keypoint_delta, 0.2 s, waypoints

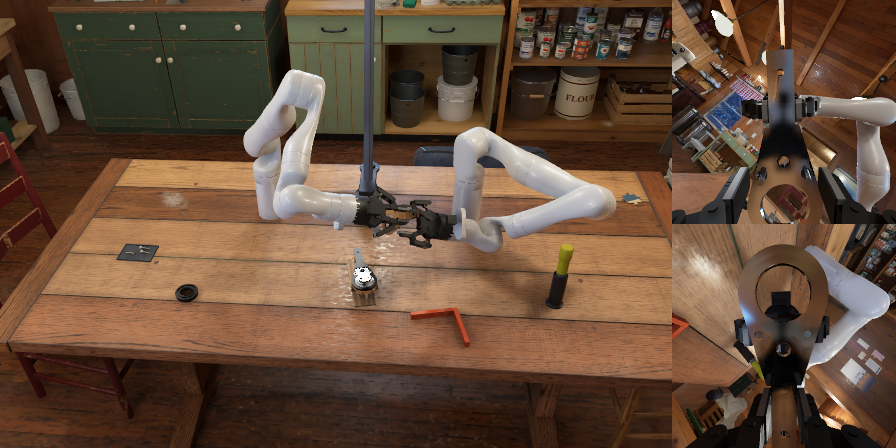R 129 1005 1358, 89 37 28, 5 -68 73, 23. L 147 1063 1408, -86 -42 -29, 5 -64 76, 62. Camera 2060, -2 60 80, 100 4 0

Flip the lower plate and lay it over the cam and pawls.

R499499500500491509499508491 L501501500501500500501500500
